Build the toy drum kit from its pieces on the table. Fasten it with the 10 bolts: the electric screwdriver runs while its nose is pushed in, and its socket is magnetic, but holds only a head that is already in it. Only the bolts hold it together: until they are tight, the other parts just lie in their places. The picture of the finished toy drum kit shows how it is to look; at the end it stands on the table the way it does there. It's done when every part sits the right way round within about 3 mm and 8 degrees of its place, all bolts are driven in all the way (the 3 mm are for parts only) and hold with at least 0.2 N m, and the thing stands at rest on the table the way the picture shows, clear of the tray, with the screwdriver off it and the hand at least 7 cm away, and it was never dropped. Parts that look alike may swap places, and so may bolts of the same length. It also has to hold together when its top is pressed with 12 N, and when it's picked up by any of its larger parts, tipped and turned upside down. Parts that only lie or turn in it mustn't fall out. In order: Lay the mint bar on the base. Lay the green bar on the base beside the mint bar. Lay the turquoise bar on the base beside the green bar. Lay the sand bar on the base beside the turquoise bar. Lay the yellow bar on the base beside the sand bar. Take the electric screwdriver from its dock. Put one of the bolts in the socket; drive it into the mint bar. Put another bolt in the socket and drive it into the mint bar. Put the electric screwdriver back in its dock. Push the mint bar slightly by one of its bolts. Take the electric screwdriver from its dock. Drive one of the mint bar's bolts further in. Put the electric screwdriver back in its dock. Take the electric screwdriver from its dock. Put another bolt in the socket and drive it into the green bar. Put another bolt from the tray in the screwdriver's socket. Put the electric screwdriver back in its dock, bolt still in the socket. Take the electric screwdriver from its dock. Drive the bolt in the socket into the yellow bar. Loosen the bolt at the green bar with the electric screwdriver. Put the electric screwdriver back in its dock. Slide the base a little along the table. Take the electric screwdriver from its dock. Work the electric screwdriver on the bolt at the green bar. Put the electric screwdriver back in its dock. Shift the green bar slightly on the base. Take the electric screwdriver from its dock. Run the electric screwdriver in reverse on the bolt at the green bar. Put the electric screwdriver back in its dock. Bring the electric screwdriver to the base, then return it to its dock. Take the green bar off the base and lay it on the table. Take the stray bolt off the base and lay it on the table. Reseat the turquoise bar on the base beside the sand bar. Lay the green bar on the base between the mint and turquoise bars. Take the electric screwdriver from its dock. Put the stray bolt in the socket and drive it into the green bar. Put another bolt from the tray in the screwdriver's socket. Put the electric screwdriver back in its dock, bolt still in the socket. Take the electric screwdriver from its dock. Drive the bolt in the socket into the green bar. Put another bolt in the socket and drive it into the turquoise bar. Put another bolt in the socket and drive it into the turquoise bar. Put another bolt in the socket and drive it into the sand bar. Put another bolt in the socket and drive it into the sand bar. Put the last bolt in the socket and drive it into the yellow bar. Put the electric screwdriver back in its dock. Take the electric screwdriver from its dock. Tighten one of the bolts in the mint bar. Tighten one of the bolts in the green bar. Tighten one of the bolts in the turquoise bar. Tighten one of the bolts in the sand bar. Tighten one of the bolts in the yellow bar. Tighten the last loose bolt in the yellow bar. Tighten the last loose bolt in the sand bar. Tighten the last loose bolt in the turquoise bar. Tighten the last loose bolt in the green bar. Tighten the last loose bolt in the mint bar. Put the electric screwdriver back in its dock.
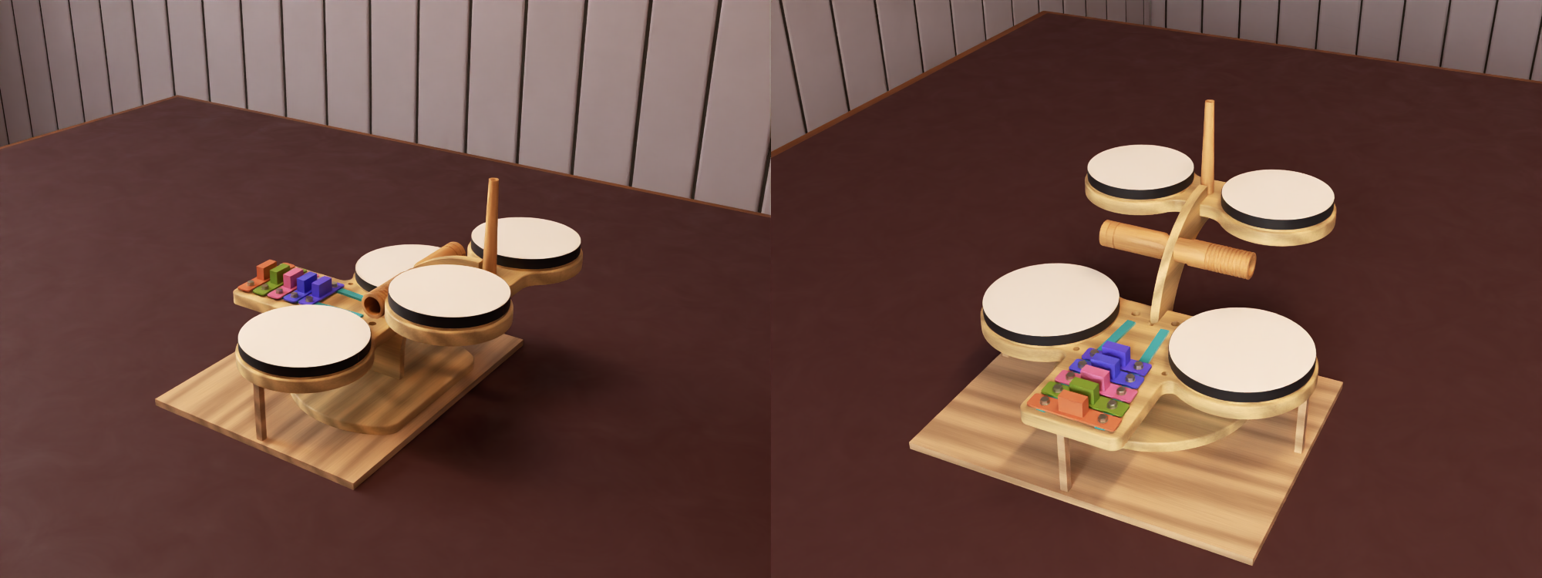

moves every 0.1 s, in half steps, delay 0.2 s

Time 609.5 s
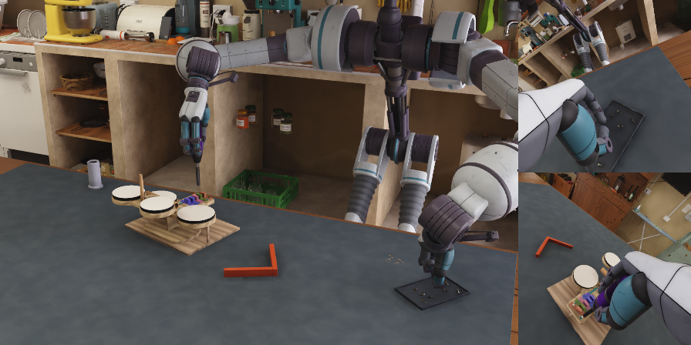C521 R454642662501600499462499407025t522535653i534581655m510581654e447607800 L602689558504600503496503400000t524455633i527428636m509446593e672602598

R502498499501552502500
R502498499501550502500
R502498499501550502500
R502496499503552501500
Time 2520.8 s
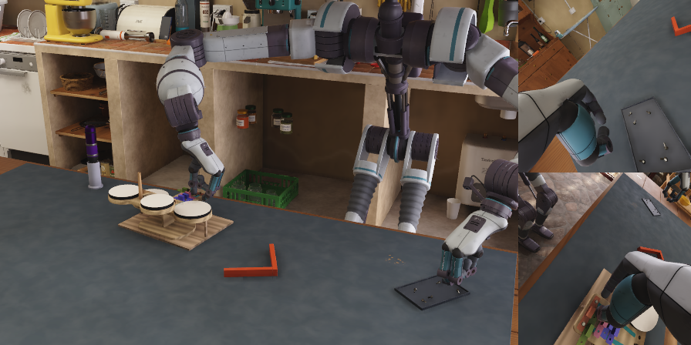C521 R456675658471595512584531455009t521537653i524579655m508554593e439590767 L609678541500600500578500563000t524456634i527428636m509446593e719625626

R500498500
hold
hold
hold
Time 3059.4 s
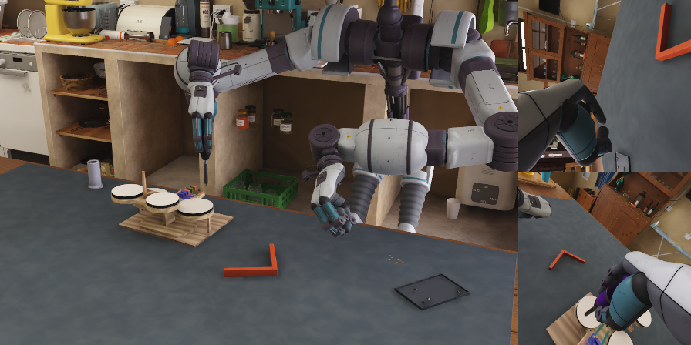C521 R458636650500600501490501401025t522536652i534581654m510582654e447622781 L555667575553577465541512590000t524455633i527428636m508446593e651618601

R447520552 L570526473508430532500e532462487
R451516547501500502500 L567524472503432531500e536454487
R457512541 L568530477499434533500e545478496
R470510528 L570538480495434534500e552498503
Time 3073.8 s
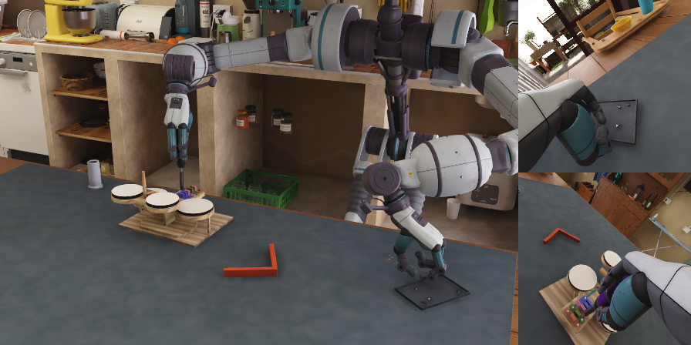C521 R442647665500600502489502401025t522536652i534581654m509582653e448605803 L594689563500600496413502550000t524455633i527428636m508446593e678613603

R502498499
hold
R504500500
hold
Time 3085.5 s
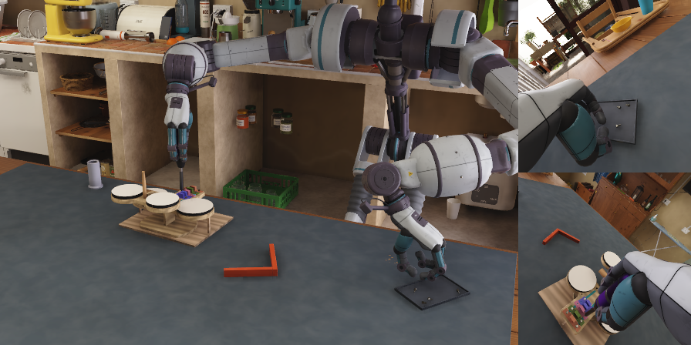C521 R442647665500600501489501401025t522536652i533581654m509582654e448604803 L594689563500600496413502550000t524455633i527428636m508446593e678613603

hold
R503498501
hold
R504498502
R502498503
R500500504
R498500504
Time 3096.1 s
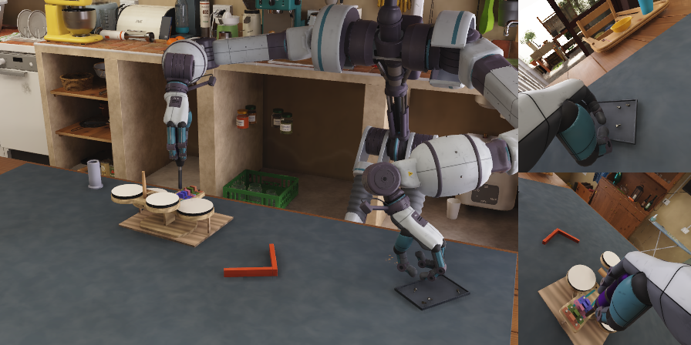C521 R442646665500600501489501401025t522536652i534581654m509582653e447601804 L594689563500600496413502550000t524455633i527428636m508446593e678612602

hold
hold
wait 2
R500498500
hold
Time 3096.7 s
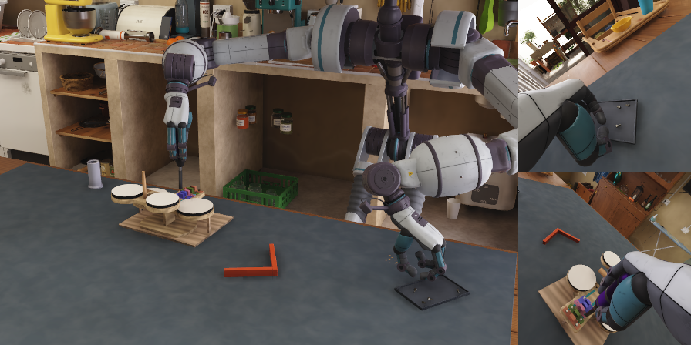C521 R442646665500600501489501401025t522536652i534580654m509582653e447601804 L594689563500600496413502550000t524455633i527428636m508446593e678612602

hold
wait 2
R500500500
hold
hold
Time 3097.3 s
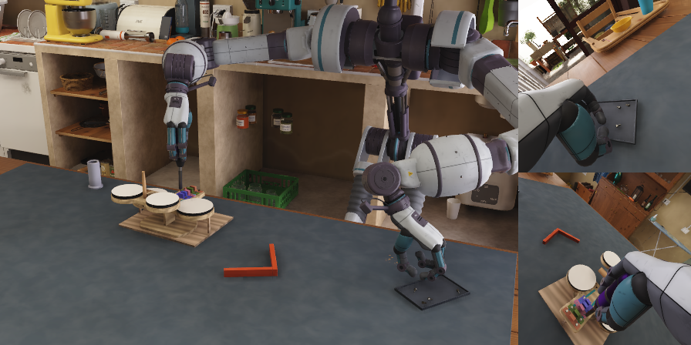C521 R442646665500600501489501401025t522536652i534580654m509582653e447601804 L594689563500600496413502550000t524455633i527428636m508446593e678612602

hold
hold
hold
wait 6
R501500502
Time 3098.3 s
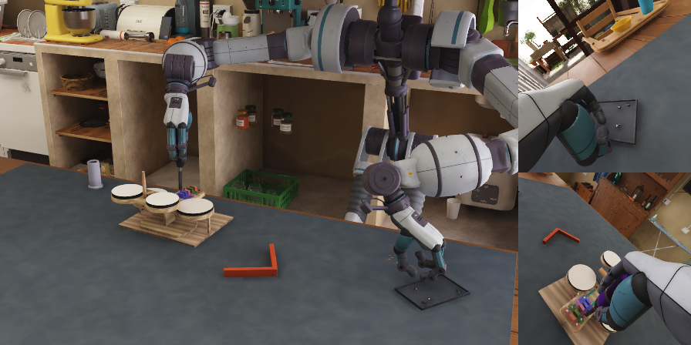C521 R442647665500600501489501401025t522536652i534581654m509582653e447601804 L594689563500600496413502550000t524455633i527428636m508446593e678612602

hold
R500498500
hold
hold
hold
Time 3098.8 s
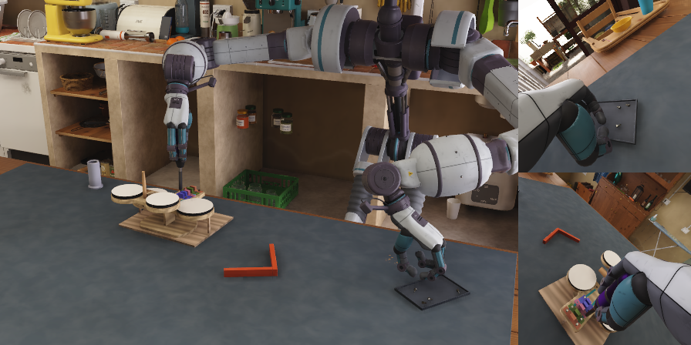C521 R442647666500600501489501401025t522536652i534580654m509582653e447601804 L594689563500600496413502550000t524455633i527428636m508446593e678612602

hold
hold
hold
hold
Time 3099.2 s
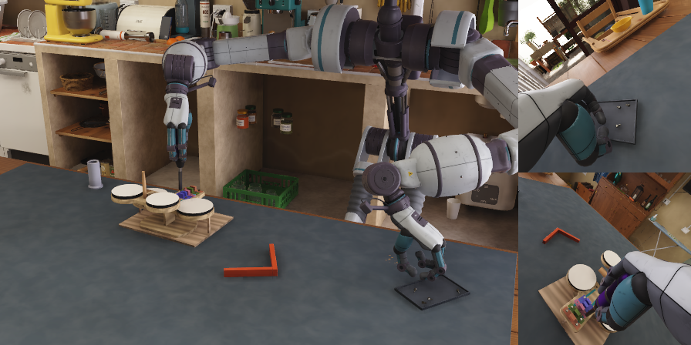C521 R442647665500600501489501401025t522536652i534580654m509582653e447601804 L594689563500600496413502550000t524455633i527428636m508446593e678612602

hold
hold
hold
R500500500
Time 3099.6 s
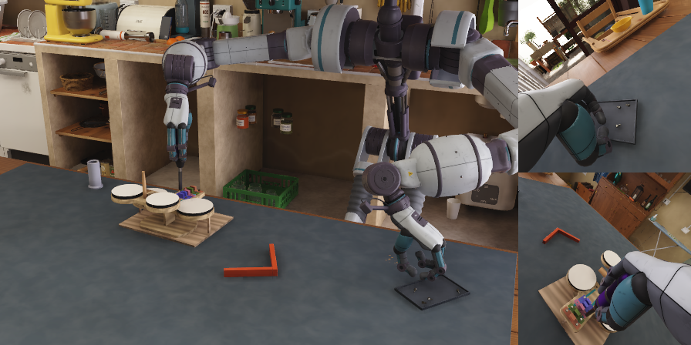C521 R442647665500600501489501401025t522536652i534580654m509582653e447601804 L594689563500600496413502550000t524455633i527428636m508446593e678612602

hold
hold
hold
hold
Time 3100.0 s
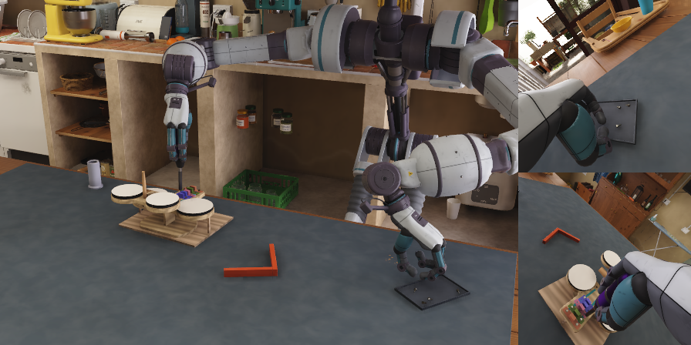C521 R442647665500600501489501401025t522536652i534580654m509582653e448601804 L594689563500600496413502550000t524455633i527428636m508446593e678612602

hold
hold
hold
hold
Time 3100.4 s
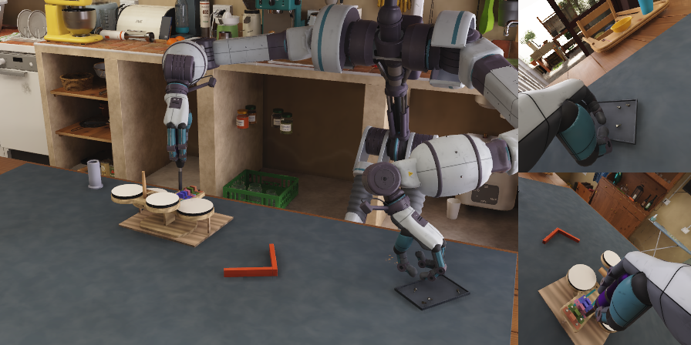C521 R442647665500600501489501401025t522536652i534580654m509582653e447601804 L594689563500600496413502550000t524455633i527428636m508446593e678612602

hold
hold
hold
hold
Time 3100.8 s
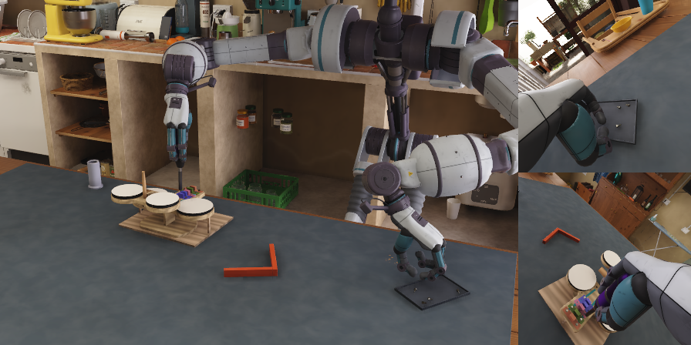C521 R442647665500600501489501401025t522536652i534580654m509582653e447601804 L594689563500600496413502550000t524455633i527428636m508446593e678612602

R501498502
R503496501
R506494501
R508494497
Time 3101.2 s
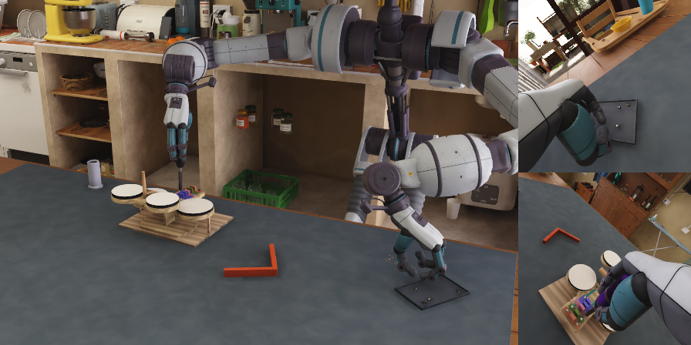C521 R442647666500600501489501401025t522536652i534580654m509582653e447601805 L594689563500600496413502550000t524455633i527428636m508446593e678612602

R508494495t501528491
hold
hold
hold
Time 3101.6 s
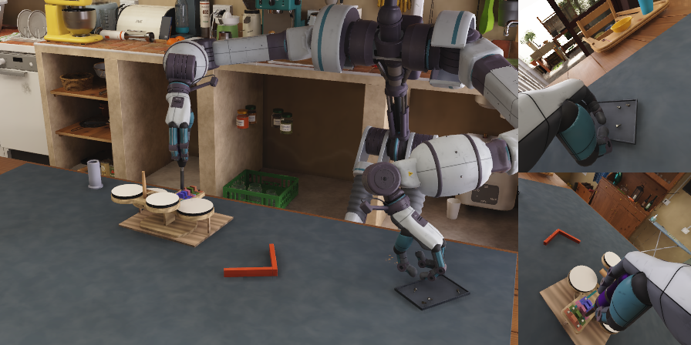C521 R443646665500600501489501401025t522536653i534580654m509582653e447602804 L594689563500600496413502550000t524455633i527428636m508446593e678612602

Rt501527491
Rm500486495
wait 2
Rt501526491
hold
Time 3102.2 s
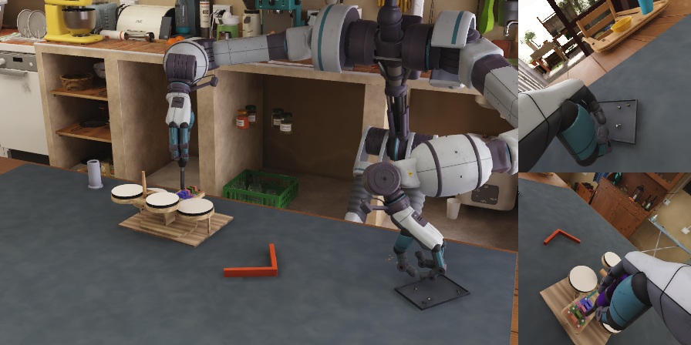C521 R443646665500600501489501401025t522536653i534581654m510582654e447602804 L594689563500600496413502550000t524455633i527428636m508446593e678612602

Ri498490497
hold
Rt501525492
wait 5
R501500502
hold
Rt502526491
R500496500
R499496503
R499498503i498489497
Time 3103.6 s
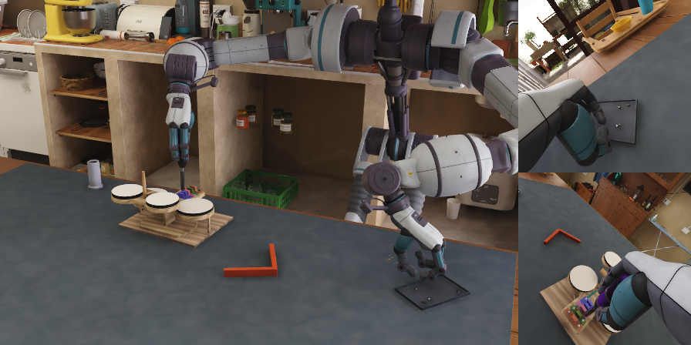C521 R443647665500600501489501401025t522536653i534581654m510582654e447601804 L594689563500600496413502550000t524455633i527428636m508446593e678612602

R498500501t502527491
R498498497
hold
R500498496
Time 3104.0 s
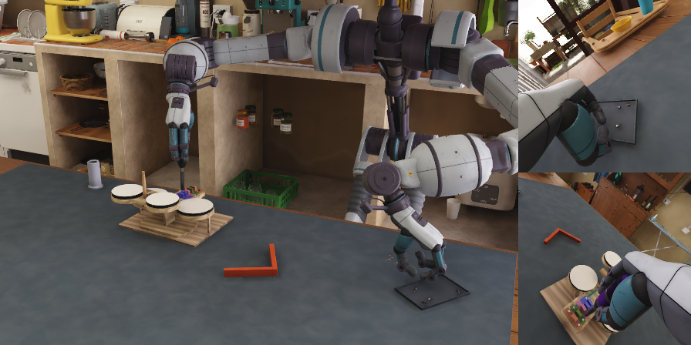C521 R443647665500600501489501401025t522536653i534581654m510582654e447601804 L594689563500600496413502550000t524455633i527428636m508446593e678612602

Rt502526491
R503498498
R504498500
R506498501
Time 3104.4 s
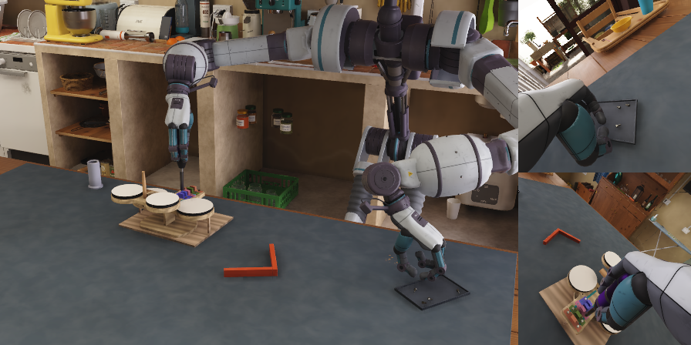C521 R443647665500600501489501401025t522536653i534581654m510582654e447602803 L594689563500600496413502550000t524455633i527428636m508446593e678612602

R504498502
R502498503
R500498504
R499498506
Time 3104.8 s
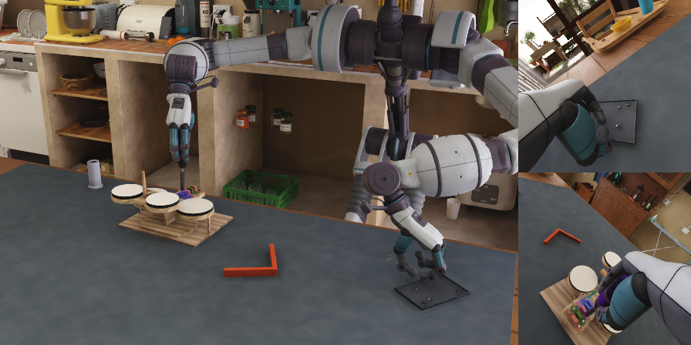C521 R444647665499600501489501401025t522536653i534581654m510582654e447602804 L594689563500600496413502550000t524455633i527428636m508446593e678612602

R498498504
R496498500
R496500500
R497500499
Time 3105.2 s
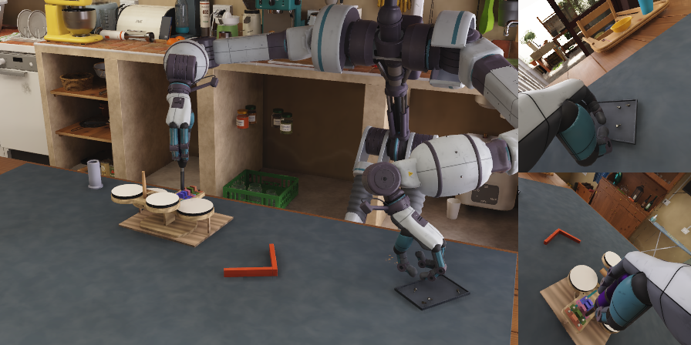C521 R443647666500600501489501401025t522536653i534581654m510582654e448600805 L594689563500600496413502550000t524455633i527428636m508446593e678612602

R499498498
R501498497
R502498499
R503498501
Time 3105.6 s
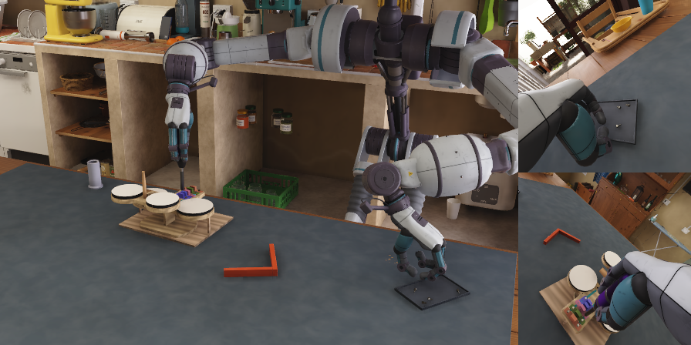C521 R443647665500600501489501401025t522536653i534581654m510582654e447601804 L594689563500600496413502550000t524455633i527428636m508446593e678612602

R504498502
R504498502
R502498503
hold
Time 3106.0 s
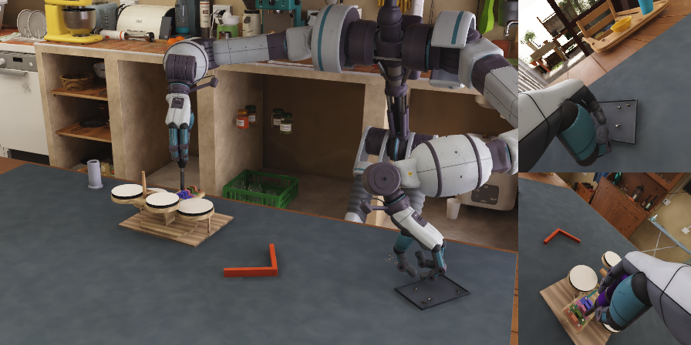C521 R443647665500600501489501401025t522536653i534581654m510582654e447601804 L594689563500600496413502550000t524455633i527428636m508446593e678612602

R499498503
R498498501
R498500501
R500500500
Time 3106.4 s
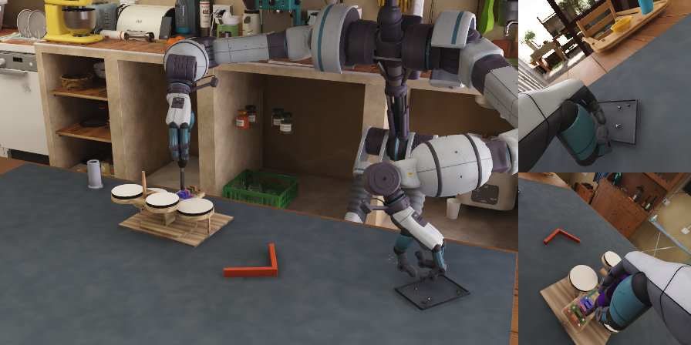C521 R443647666500600501489501401025t522536653i534581654m510582654e447600805 L594689563500600496413502550000t524455633i527428636m508446593e678612602

R500498500
hold
hold
hold
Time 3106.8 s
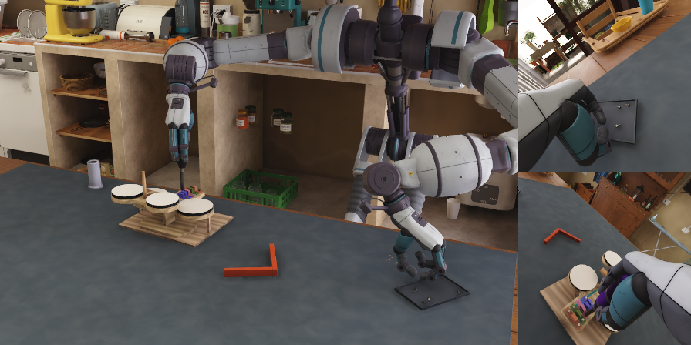C521 R443647666500600501489501401025t522536653i534581654m510582654e447601805 L594689563500600496413502550000t524455633i527428636m508446593e678612602

hold
hold
R500498500
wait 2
R500498500
R500500500
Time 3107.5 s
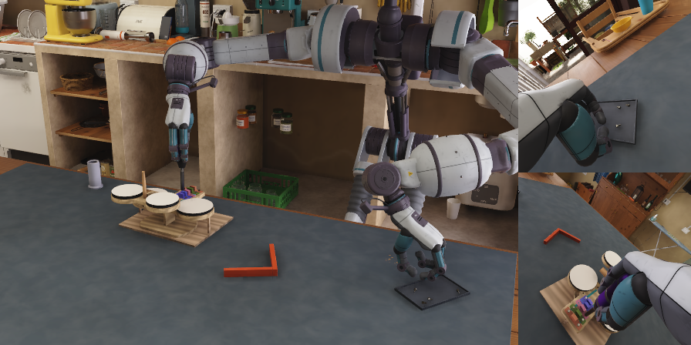C521 R443647666500600501489501401025t522536653i534581654m510582654e447601804 L594689563500600496413502550000t524455633i527428636m508446593e678612602

hold
hold
hold
hold
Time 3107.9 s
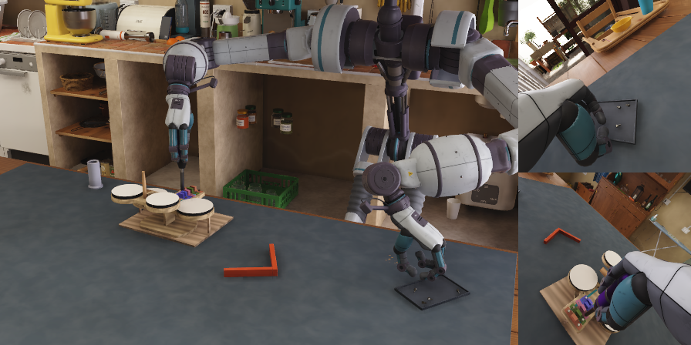C521 R443648665500600501489501401025t522536653i534581654m510582654e448601804 L594689563500600496413502550000t524455633i527428636m508446593e678612602

hold
hold
hold
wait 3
R500500500
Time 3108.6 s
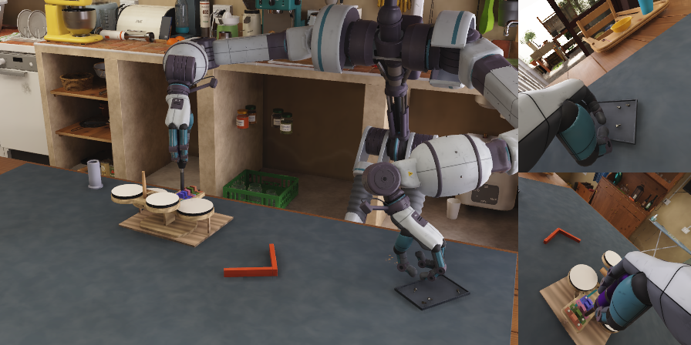C521 R443648665500600501489501401025t522536653i534581654m510582654e448601804 L594689563500600496413502550000t524455633i527428636m508446593e678612602

hold
hold
hold
hold
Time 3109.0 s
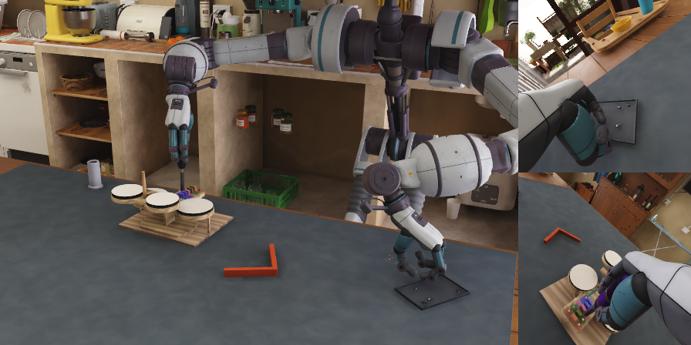C521 R443648665500600501489501401025t522536653i534581654m510582654e448601804 L594689563500600496413502550000t524455633i527428636m508446593e678612602

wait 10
Rt503526491
R501496502
R500494500
hold
R499496498t501526491
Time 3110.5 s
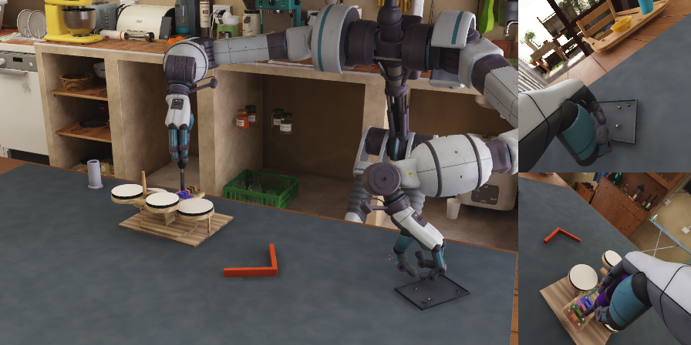C521 R443647665500600501489501401025t523536653i534581655m510582654e448601805 L594689563500600496413502550000t524455633i527428636m508446593e678612602

R499498498
hold
hold
hold
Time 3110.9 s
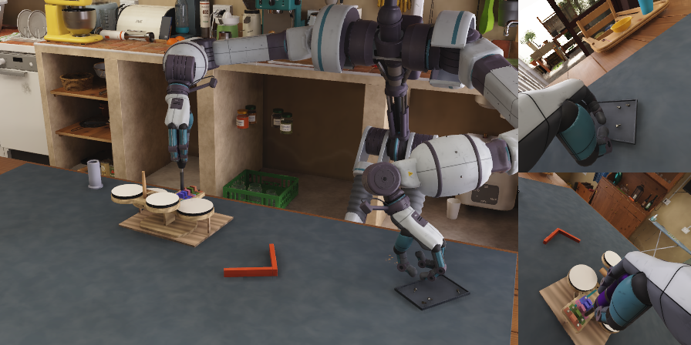C521 R443647665500600501489501401025t523536653i534581655m510582654e447601804 L594689563500600496413502550000t524455633i527428636m508446593e678612602

hold
hold
hold
hold
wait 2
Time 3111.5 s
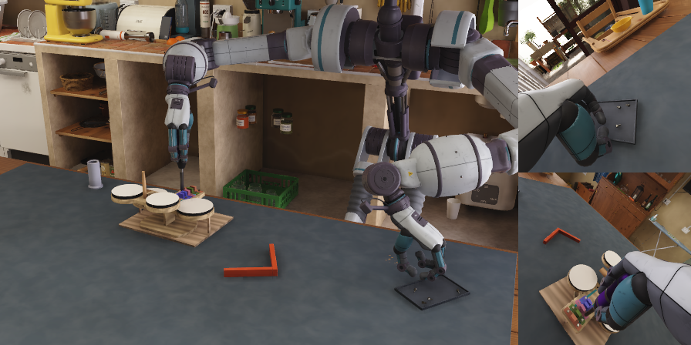C521 R443647665500600501489501401025t523536653i534581655m510582654e447601804 L594689563500600496413502550000t524455633i527428636m508446593e678612602

hold
hold
hold
R498498501
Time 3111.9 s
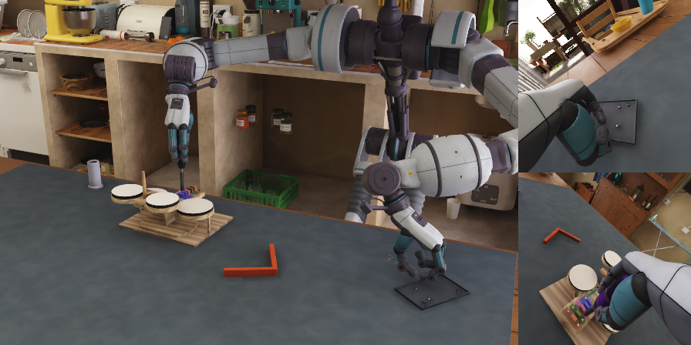C521 R443647665500600501489501401025t523536653i534581655m510582654e447601804 L594689563500600496413502550000t524455633i527428636m508446593e678612602

hold
R499498503t500526491
hold
R498498501
hold
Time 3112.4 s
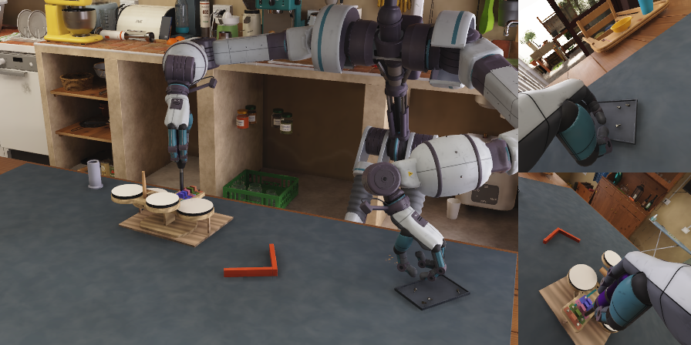C521 R442648666500600501489501401025t522536653i534581655m510582654e448601805 L594689563500600496413502550000t524455633i527428636m508446593e678612602

R499498498
R501498497
R502498496
R503498498i498490497
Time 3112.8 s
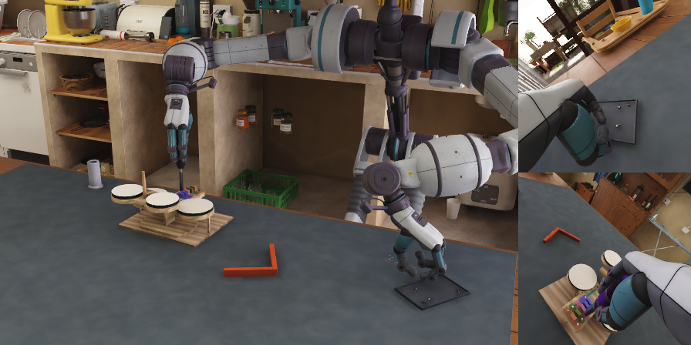C521 R442648665500600501489501401025t522536653i534581655m510582654e448601804 L594689563500600496413502550000t524455633i527428636m508446593e678612602

R504498500
R504498502m499485494
R502498503
hold
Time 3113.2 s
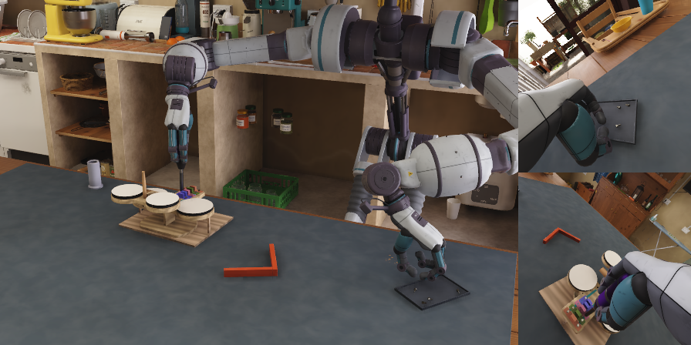C521 R443648665500600501489501401025t522536653i534581655m510582654e448602804 L594689563500600496413502550000t524455633i527428636m508446593e678612602

R499498503i498489497
hold
R498498501
hold
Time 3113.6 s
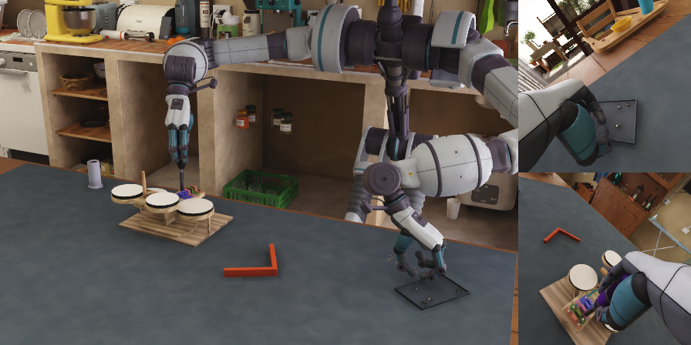C521 R443648666500600501489501401025t522536653i534581655m509582654e448601805 L594689563500600496413502550000t524455633i527428636m508446593e678612602

hold
R499500498
hold
R500498500
hold
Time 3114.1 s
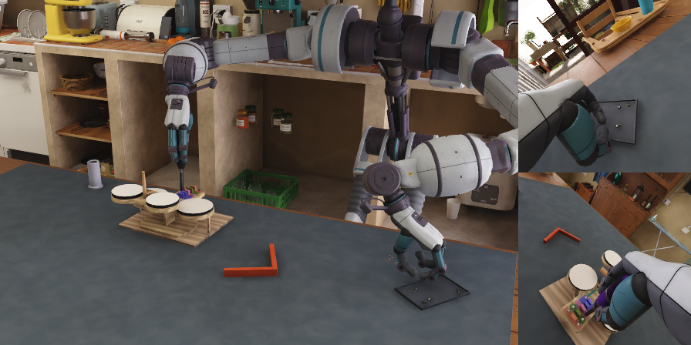C521 R442648665500600501489501401025t522536653i534581655m509582654e448602804 L594689563500600496413502550000t524455633i527428636m508446593e678612602

hold
hold
hold
hold
